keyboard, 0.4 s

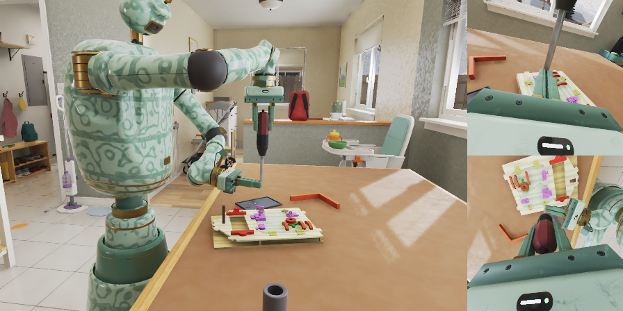R 90 103 940, 0 100 -2, -99 0 -12, 34. L 79 290 945, 94 8 -32, -32 0 -95, 2. Base. Camera 410, 0 20 98, 100 0 0

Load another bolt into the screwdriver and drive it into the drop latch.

R> x10 L> w1 z14
